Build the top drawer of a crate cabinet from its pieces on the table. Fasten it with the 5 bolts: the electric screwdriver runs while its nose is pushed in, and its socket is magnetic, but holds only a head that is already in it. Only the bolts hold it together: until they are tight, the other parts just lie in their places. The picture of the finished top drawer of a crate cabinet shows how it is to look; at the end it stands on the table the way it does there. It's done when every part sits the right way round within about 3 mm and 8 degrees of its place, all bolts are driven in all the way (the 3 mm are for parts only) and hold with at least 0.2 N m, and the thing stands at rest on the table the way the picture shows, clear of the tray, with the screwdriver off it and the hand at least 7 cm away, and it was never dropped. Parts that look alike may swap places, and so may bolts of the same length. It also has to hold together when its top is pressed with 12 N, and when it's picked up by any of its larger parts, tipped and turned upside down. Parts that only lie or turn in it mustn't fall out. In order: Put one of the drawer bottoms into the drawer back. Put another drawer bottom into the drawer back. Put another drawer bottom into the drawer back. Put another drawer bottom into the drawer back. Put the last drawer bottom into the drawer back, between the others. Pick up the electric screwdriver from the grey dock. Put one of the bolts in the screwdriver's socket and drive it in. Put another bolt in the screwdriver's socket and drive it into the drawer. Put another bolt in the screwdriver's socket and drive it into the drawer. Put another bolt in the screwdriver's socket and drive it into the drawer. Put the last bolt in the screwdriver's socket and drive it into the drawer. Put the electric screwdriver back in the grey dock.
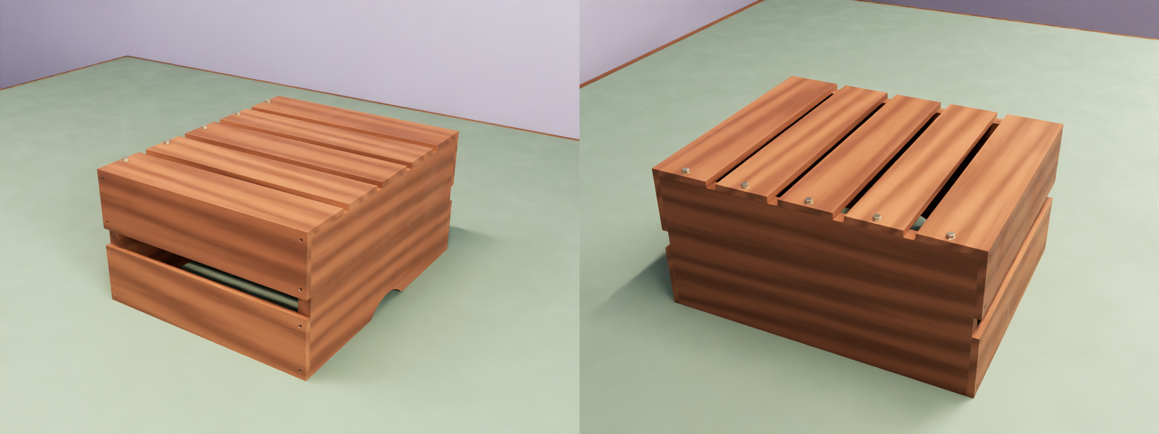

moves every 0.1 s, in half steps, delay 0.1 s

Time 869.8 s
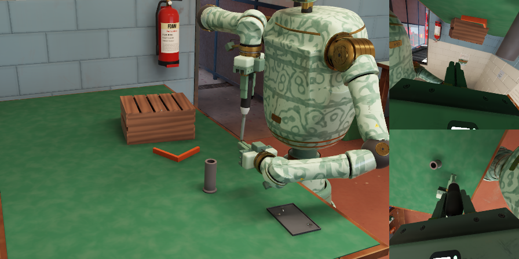C522 R542601586500600500558500582031e512549653 L539642589458500591409500458002e633627544

R502508502
R502508500
R502510500
R502512500
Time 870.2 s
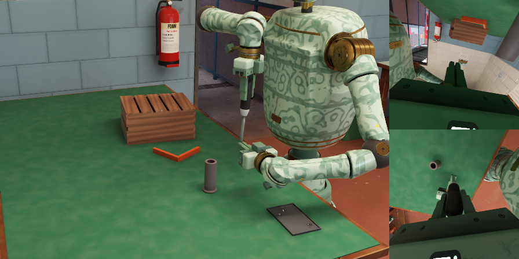C522 R542602586500600500558500582031e512550653 L540643589458501591409500458002e633627544

R502512500
R502512500
R500510500
hold
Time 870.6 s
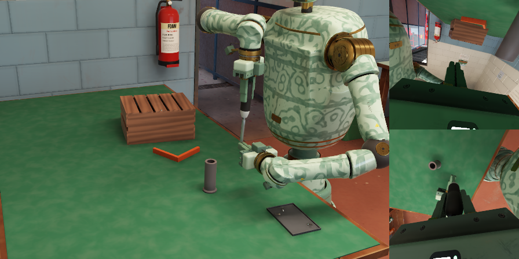C522 R542604586500600501558499582031e512551653 L540643589458501591409500458002e633627544

R500504502 L500494502502500500506
R500498500
R502494500
R502494500 L502496500504498503506
